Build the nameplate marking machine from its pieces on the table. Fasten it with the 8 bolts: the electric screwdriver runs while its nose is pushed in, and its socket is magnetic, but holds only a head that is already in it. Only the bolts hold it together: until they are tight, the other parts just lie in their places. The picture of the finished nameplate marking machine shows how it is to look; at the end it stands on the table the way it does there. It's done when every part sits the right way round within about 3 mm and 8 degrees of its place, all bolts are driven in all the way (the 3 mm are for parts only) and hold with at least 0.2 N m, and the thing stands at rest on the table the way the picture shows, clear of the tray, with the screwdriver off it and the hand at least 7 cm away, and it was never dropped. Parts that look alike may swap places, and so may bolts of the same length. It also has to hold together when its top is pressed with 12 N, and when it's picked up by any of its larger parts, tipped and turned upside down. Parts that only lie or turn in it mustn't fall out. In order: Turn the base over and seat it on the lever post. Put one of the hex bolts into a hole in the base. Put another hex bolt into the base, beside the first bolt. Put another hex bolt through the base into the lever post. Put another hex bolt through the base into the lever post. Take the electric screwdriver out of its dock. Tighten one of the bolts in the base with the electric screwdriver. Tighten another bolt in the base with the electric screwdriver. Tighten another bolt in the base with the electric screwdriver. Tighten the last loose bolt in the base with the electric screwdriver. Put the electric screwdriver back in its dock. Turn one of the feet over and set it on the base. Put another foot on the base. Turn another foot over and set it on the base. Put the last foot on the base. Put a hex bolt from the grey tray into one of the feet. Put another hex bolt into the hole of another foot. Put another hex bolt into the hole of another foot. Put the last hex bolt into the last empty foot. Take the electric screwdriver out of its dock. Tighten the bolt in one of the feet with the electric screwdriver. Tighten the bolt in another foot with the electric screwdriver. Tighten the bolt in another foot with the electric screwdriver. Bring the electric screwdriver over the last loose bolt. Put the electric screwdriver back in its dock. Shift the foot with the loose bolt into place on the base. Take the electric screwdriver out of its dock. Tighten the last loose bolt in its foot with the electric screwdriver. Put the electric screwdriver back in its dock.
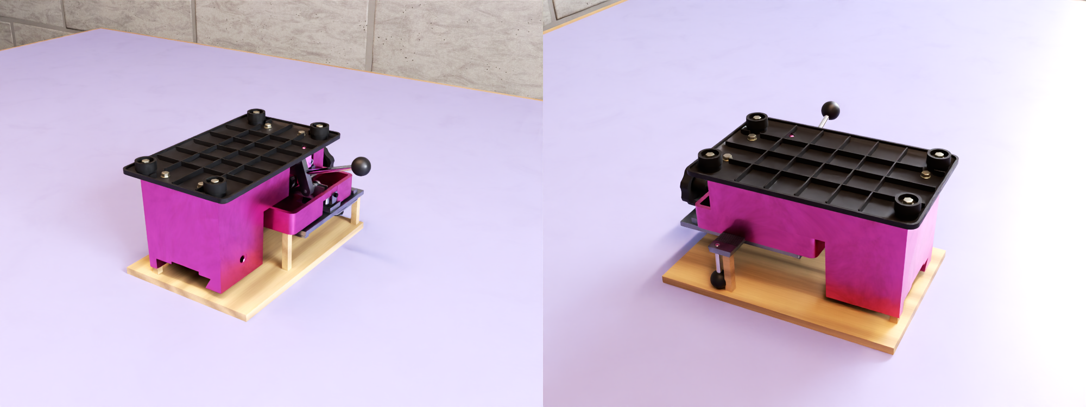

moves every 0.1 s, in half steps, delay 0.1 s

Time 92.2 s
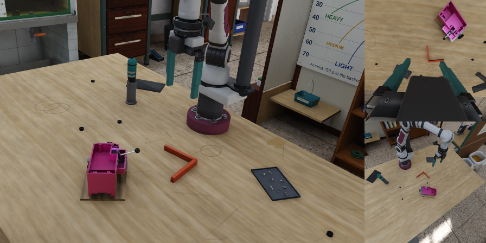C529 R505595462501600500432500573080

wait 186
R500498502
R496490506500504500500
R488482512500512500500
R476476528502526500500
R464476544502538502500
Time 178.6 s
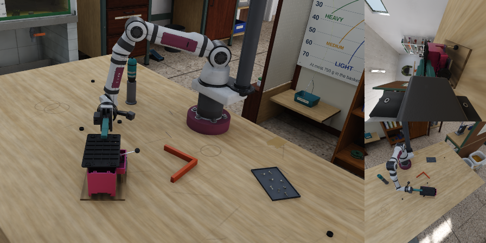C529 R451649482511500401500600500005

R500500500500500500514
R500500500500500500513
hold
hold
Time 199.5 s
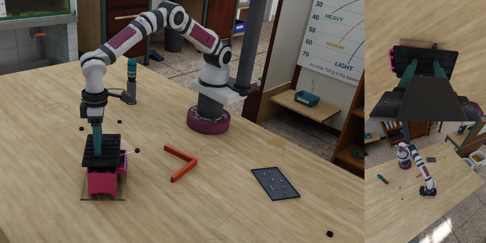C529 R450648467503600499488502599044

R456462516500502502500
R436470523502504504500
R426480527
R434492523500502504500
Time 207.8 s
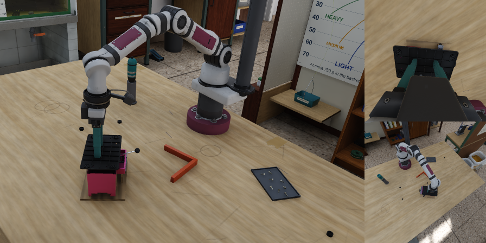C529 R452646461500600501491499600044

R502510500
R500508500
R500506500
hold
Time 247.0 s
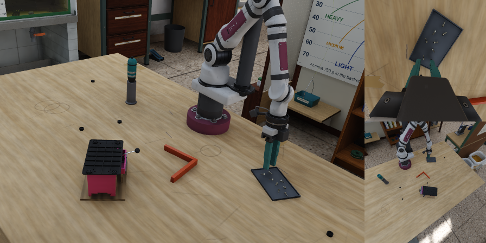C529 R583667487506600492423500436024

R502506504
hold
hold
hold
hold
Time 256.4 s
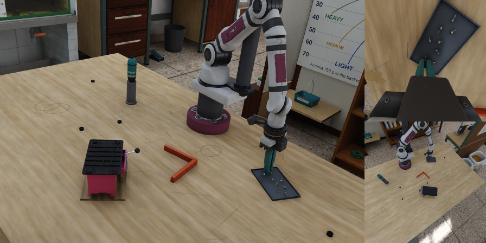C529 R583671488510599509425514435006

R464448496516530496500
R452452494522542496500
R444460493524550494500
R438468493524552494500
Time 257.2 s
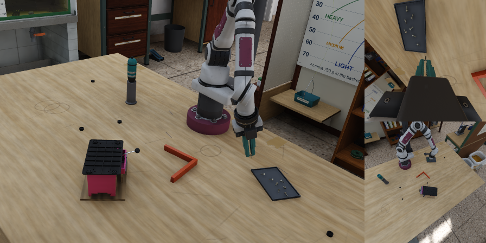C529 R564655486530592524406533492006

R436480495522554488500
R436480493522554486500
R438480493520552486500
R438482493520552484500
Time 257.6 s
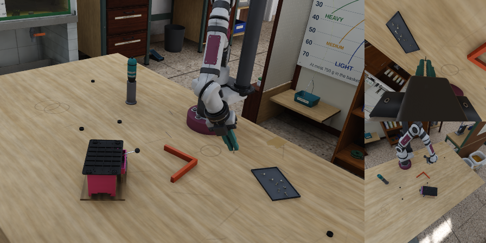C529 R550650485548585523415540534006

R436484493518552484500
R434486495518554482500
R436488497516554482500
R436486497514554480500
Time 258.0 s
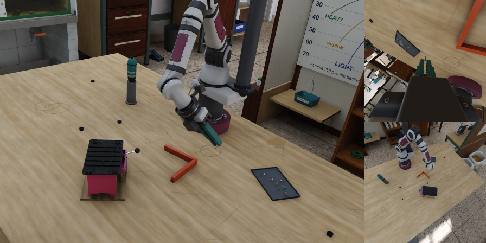C529 R537646483565575511440542568006

R436486495512552480500
R436488495512552480500
R436488495512554480500
R438488495510554478500
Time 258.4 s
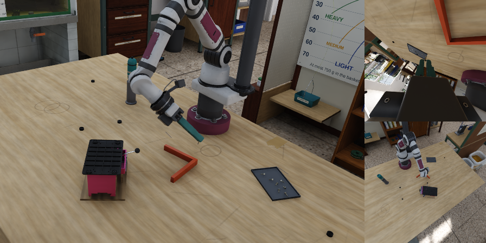C529 R523643483576564490477541588006

R438490495508554478500
R438490495506554478500
R440490493504554480500
R440492493502556480500
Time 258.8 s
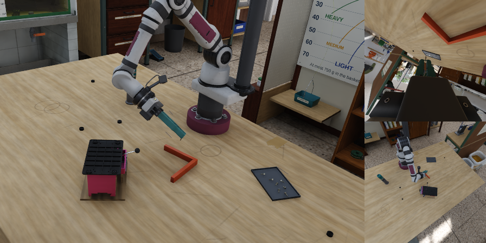C529 R510641482577552463520536591006

R438492493502556478500
R438494495500554478500
R438494493500554480500
R438494493498556482500
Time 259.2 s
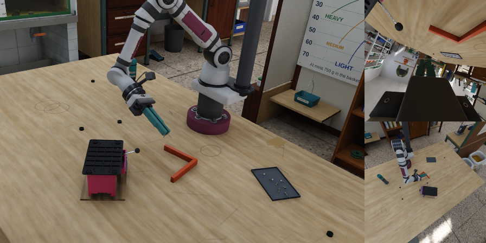C529 R497639481564542435559528576006

R438496491498556482500
R436498493496556482500
R436498493494556482500
R436500493494556484500
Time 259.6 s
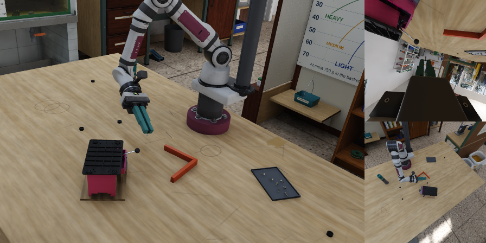C529 R483638479538533413587519545006

R436502491494556484500
R436504493492556486500
R438504493490556486500
R444510493490552488500
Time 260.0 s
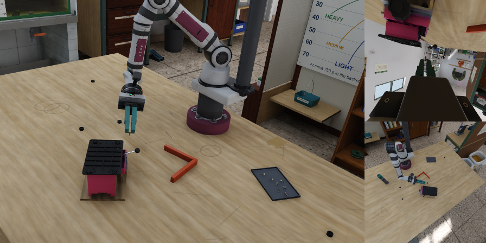C529 R469638478504525403599508506006

R452516494492546492500
R468520496496532494500
R482520498498518498500
R494518498
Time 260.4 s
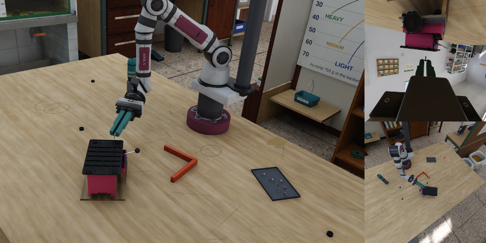C529 R459642477474521406597500474006

R498512498
hold
hold
hold
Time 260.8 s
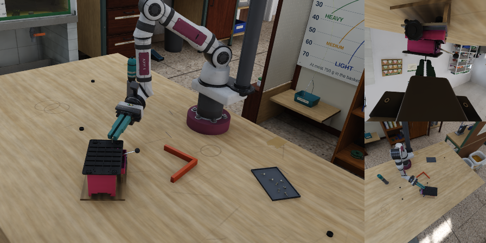C529 R458644477471520406596501471006

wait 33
R500502500
R498506500
R498506500
R500504500
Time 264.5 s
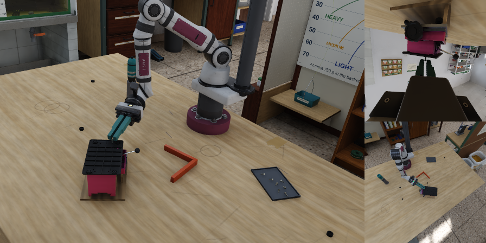C529 R458645477472520406596501471006

R500504502
hold
hold
R500502500
R500504500
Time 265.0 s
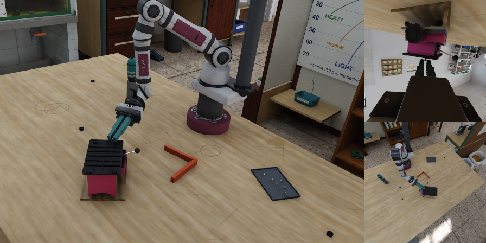C529 R458646477472520406596501471006

R500504500
R500504500
hold
hold
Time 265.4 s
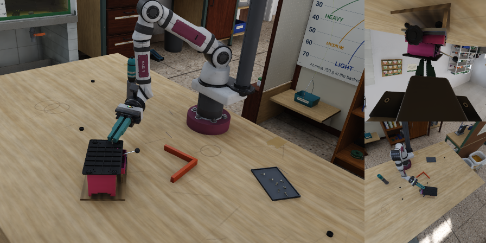C529 R458646477472520406596501471006

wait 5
R500500500500500500515
R500500500500500500504
hold
hold
hold
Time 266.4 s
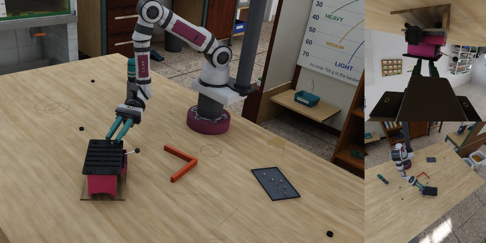C529 R458646477472520406596501471021

hold
hold
hold
hold
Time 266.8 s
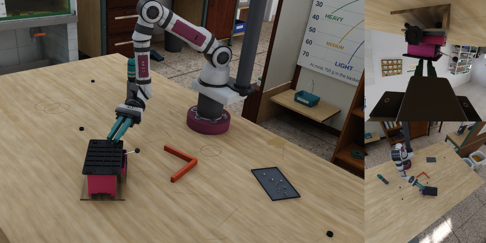C529 R458647477472520406596501471010

hold
hold
hold
hold
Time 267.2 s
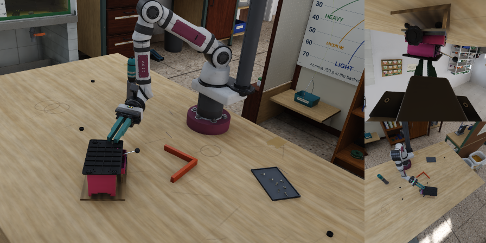C529 R458646477472520406596501471010

hold
hold
hold
hold
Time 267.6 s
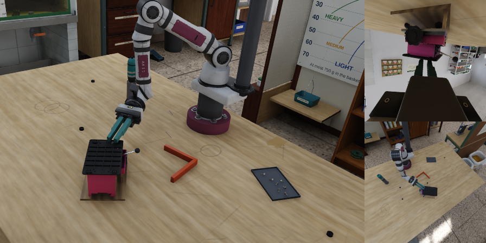C529 R458646477472520406596501471010

hold
hold
hold
hold
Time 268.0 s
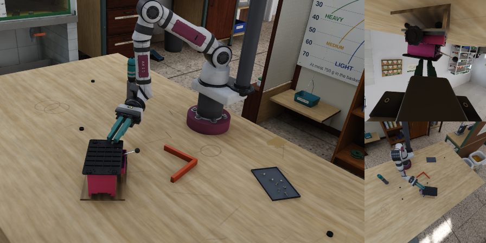C529 R458646477472520406596501471010

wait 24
R500498500
R500488502
R506478498502498500500
R528470484508492504500
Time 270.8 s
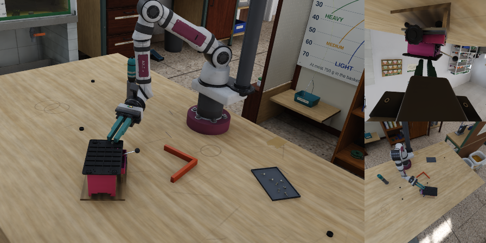C529 R458645478472520406596501471010

R552470471516484510500
R576478459522476514500
R590488453526470516514
R596496457526468516500
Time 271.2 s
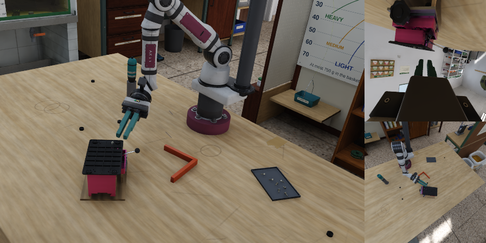C529 R468640472480529406598509481010

R598500463528468516500
R604504469528468518500
R606508475528466518500
R608510481528466516500
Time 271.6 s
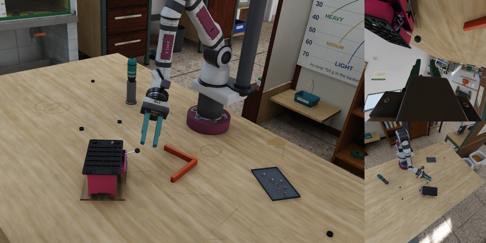C529 R489640463495546411597523506024

R608510485530466516500
R608514491530466518500
R608516495530466518500
R608516501530466518500
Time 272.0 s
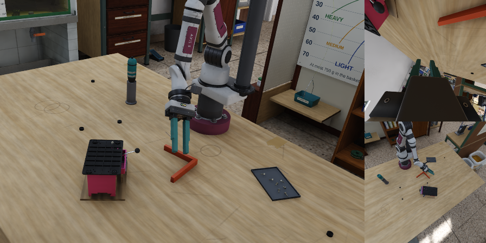C529 R511642460507564424589531534024

R606516507530466516500
R598516511528468514500
R584516515524472512500
R568514515518478510500
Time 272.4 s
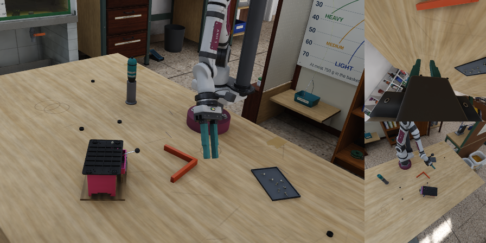C529 R533645461514580442574531560024

R552512513514482508500
R540510508512486506500
R532508508510488504500
R528506508508490504500
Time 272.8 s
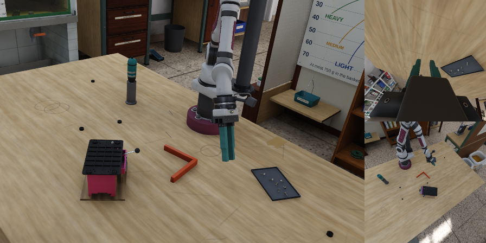C529 R545648463514587453563528572024

R526506506508492504500
R524506506508492504500
R522506506508492504500
R520506508508492504500
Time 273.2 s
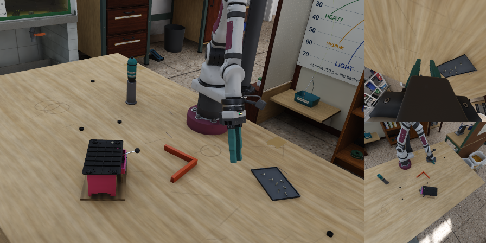C529 R551649465514590459557526578024

R522506508508492504500
R526506508508490504500
R530508510510490504500
R534512514512488506500
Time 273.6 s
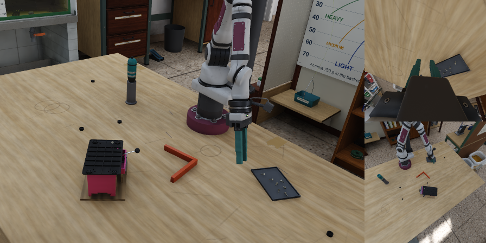C529 R555650466513593465551523583024

R542516520514484508500
R556524533518478512500
R566532541524474514500
R570538547526472514500
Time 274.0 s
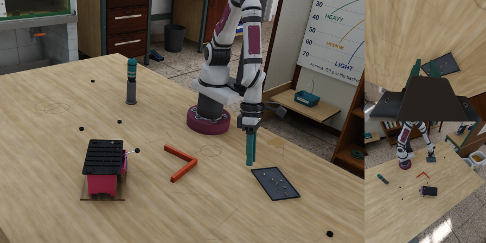C529 R564654471510597477540517590024

R566542547526474514500
R552542541520478510500
R536538530514484506500
R522530518510490502500
